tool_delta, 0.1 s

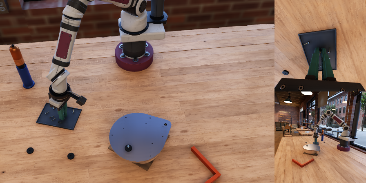R -279 938 665, -13 99 7, -44 0 -90, 6. Camera 954, 0 77 64, 100 0 0

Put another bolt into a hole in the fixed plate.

R500500488500500500501
